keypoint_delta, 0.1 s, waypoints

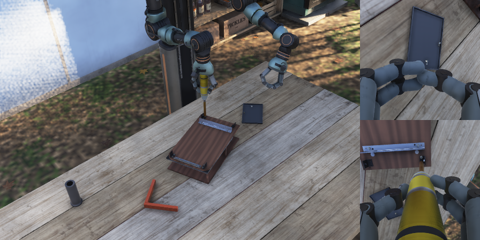R 25 1025 1464, 0 100 1, -86 0 51, 24, tips 0 -20 145, 12 21 146, -12 20 146. L 325 1143 1615, -44 83 -34, -90 -44 9, 0, tips 0 5 129, 12 -3 129, -12 -4 130. Base. Camera 2012, -5 63 78, 100 8 0

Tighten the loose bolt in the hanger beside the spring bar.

R498499500492499507516500492t500526487i500480492m500480492 L500500500t500499499i500500500m500501500 B500500500
